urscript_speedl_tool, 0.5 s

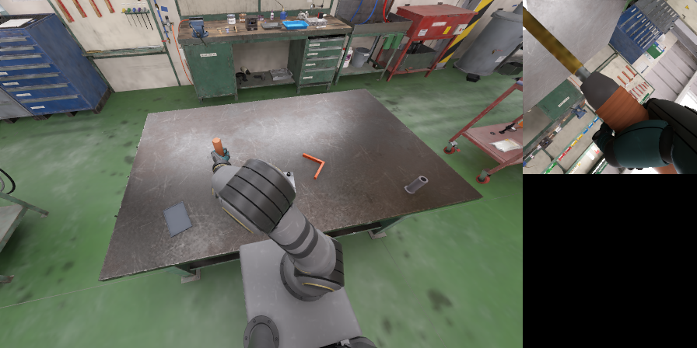R -132 499 501, 43 9 90, -90 5 43, 0, tips 30 55 85, 17 30 60, 4 29 59. Base. Camera 1542, 0 80 59, 100 0 0

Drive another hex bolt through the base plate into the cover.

speedl(in_tool([-0.034, -0.002, -0.001, 0.00, 0.00, 0.00]), a=5)
rq_move(255)
set_thumb([0.001, -0.002, 0.002])
set_index([0.000, 0.000, 0.000])
set_middle([0.000, 0.000, 0.000])
set_base([0.000, 0.000, 0.000])
